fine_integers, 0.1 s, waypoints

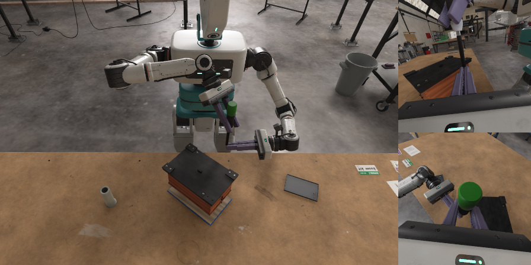R 418 83 1099, 49 45 -75, 67 -75 0, 30. L 407 85 969, 0 -99 -11, -100 0 0, 2. Base. Camera 1087 -64 1767, -69 2 -72, 1 100 2
41804,8328,109895,-25391,-9666,-9646,2951,40699,8461,96851,12903,-12925,11559,170,0,0,0

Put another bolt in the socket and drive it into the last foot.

41846,8369,109558,-25434,-9653,-9612,48,40672,8519,97024,12847,-12988,11622,1570,0,-12,-4
